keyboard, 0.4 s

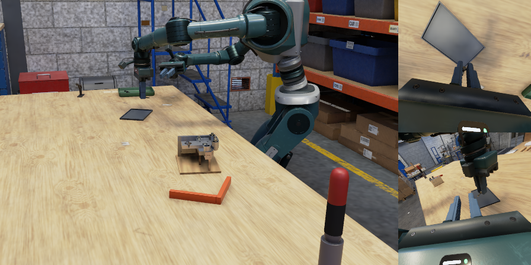R -142 367 1918, -28 16 -95, -95 10 29, 20. L -229 434 1822, 0 100 0, -31 0 95, 11. Base. Camera 1267, 0 31 95, 100 -1 0

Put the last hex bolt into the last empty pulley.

L> r75 w1 x3
